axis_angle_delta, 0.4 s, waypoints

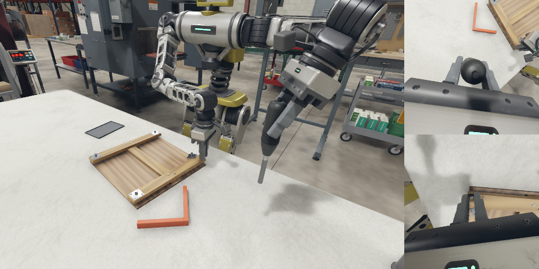R 325 172 46, -1 1 -100, 98 18 -1, 12. L 475 427 304, 24 -35 -91, -82 -57 1, 36. Base. Camera 857 522 481, -73 -49 -48, -58 82 4

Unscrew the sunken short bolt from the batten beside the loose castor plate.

right position: 0.0 -0.1 -0.1; rotation: -0.01 0.01 -1.00 29.0
left position: 0.0 0.0 0.1; rotation: 0.01 -0.47 -0.88 0.6; gripper: 2.6
base: -0.1 0.0 0.0
